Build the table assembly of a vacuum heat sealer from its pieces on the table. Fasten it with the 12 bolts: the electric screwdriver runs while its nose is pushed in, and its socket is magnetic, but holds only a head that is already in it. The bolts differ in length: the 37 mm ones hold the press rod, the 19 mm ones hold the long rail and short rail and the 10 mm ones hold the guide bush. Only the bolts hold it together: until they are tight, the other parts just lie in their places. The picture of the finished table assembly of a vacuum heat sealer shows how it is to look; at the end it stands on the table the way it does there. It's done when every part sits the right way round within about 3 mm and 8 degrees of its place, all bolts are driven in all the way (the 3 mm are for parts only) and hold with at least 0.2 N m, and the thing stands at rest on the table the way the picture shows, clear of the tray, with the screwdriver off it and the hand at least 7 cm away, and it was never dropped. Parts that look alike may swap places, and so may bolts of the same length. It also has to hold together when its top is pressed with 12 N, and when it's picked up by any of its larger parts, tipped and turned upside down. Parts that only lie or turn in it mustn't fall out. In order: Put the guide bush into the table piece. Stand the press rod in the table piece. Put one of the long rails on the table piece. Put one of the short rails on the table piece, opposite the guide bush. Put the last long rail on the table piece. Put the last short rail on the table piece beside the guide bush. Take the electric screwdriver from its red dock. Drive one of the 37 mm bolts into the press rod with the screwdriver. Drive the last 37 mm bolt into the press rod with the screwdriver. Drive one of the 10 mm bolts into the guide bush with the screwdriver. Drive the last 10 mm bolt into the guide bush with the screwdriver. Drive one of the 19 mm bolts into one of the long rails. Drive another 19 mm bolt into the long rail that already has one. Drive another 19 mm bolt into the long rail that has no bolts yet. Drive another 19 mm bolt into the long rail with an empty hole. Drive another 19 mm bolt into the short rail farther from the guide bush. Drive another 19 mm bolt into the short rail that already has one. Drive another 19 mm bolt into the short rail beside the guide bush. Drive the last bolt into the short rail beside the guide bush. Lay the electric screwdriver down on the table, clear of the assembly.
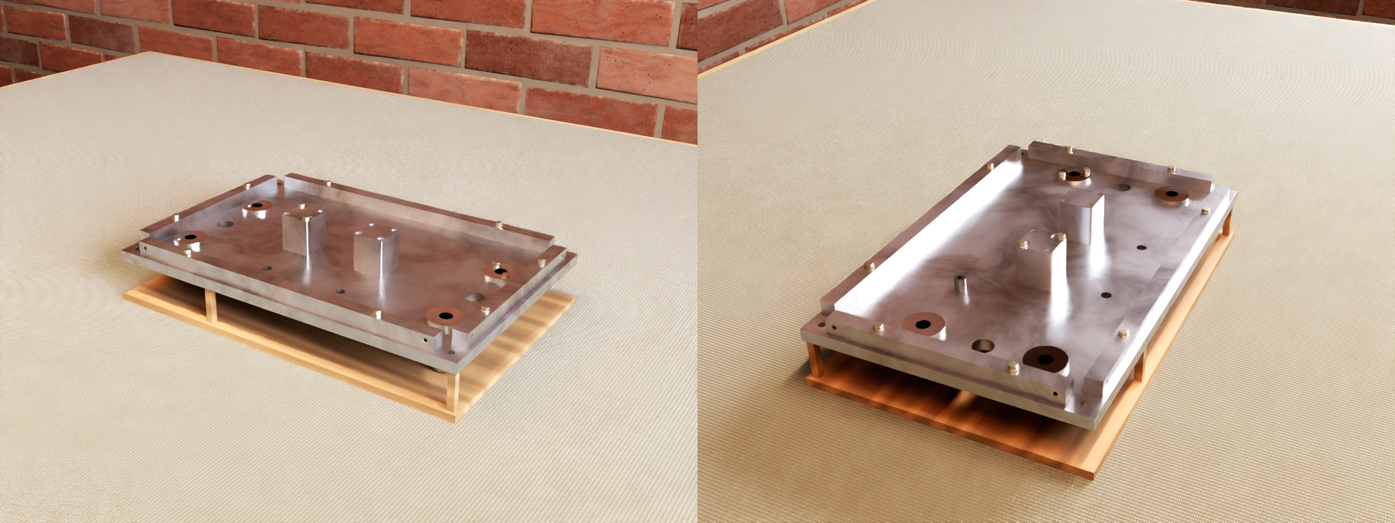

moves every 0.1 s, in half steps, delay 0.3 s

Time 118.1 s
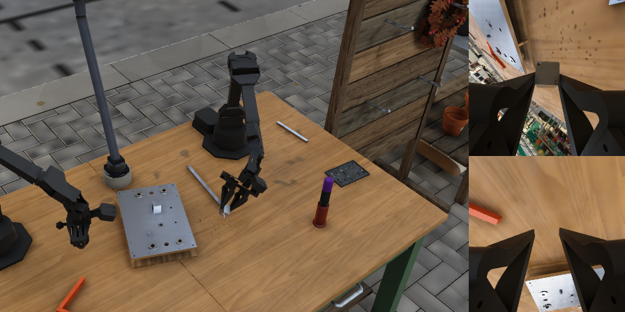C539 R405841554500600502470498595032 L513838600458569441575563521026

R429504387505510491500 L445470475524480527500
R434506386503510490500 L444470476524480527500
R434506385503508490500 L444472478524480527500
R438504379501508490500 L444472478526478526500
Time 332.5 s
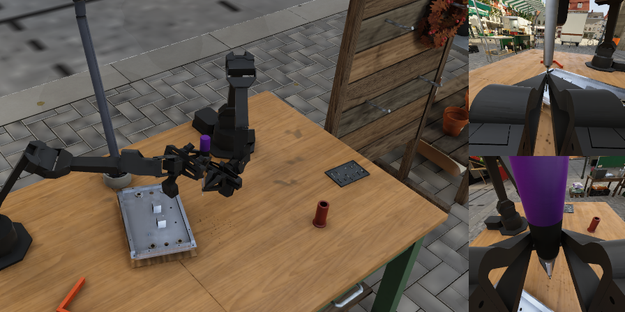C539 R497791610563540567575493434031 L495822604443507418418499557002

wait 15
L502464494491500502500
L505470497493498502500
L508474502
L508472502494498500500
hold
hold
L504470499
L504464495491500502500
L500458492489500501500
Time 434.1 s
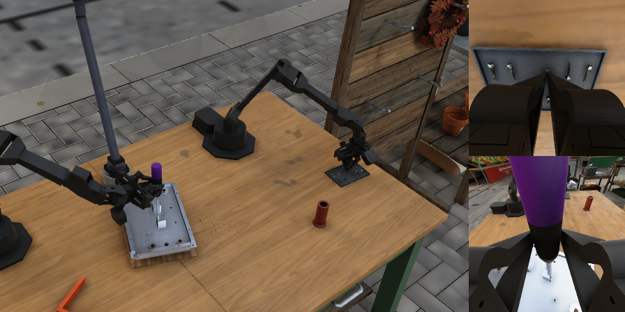C539 R461805592565539565573494432031 L631857683503600497584499554002

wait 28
R498486501
R496480499501500496500
R497470497500500494500
R495468496500500492500
hold
R495468496
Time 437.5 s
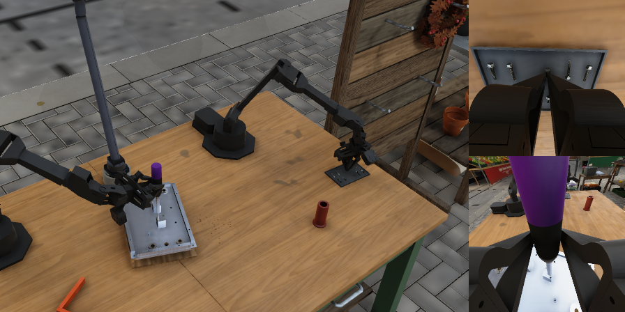C539 R461805592565539565573494432031 L631857683503600497584499554002

hold
R496476499502502494500
R500486500501500496500
R500490500
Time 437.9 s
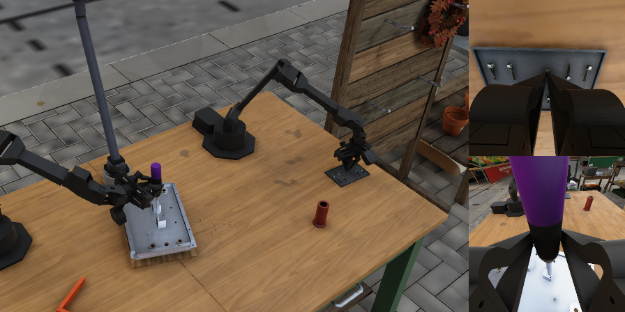C539 R461805592564539565573494432031 L631857683503600497584499554002

hold
hold
hold
hold
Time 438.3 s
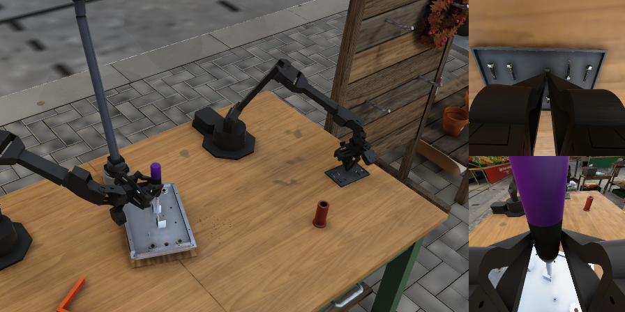C539 R461805592565539565573494432031 L631857683503600498584499554002

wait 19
R500490500501500498500
hold
hold
hold
hold
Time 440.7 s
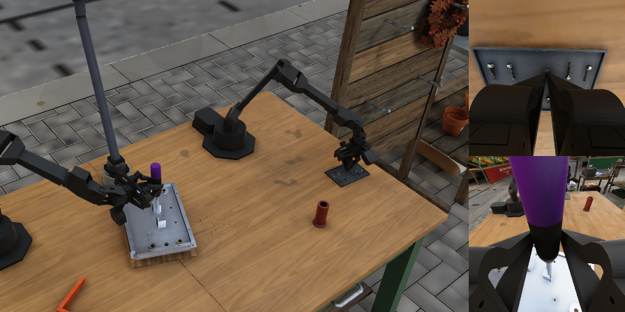C539 R461805592565539566573494432031 L631857683503600498584499554002

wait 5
R502486501
hold
hold
hold
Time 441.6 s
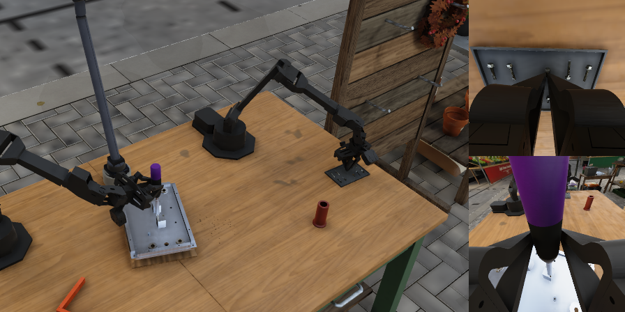C539 R461806592564540565573494432031 L631857683503600498584499554002

R501482502
R500482506
R499478510504500495500
R495468511502498492500
R492460512503498490500
hold
R494462509
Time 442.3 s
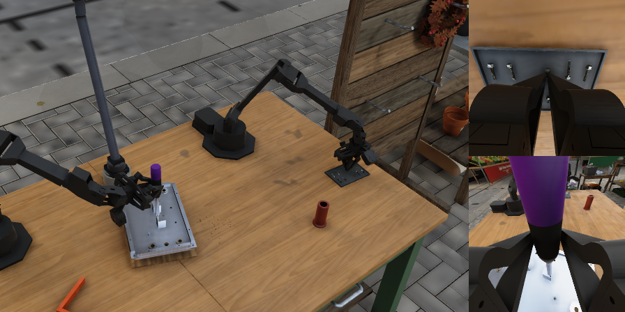C539 R461806592564540565573494432031 L631857683503600498584499554002

R496470505502500492500
R498478501502500494500
hold
hold
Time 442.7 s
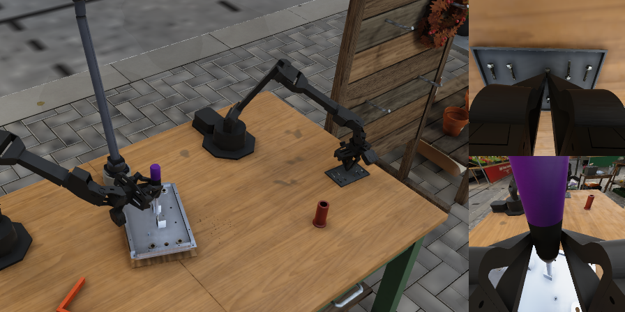C539 R460807593564540566573494432031 L631857683503600498584499554002

hold
hold
hold
hold
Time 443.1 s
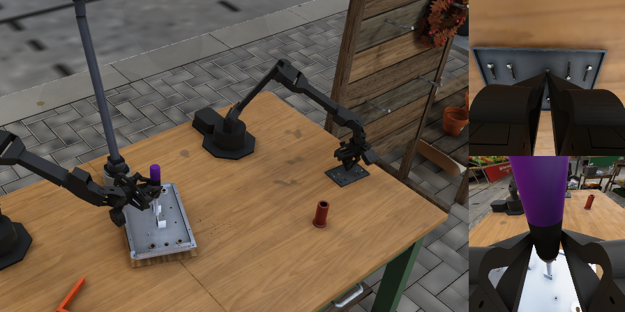C539 R460807593564540566573494432031 L631857683503600498584499554002

hold
hold
hold
hold
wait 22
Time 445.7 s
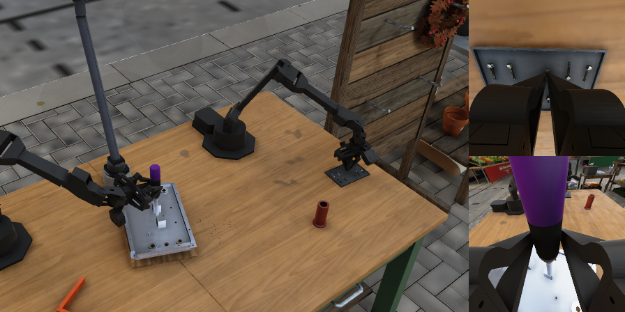C539 R460807593564540566573494432031 L631857683503600498584499554002

hold
hold
hold
hold
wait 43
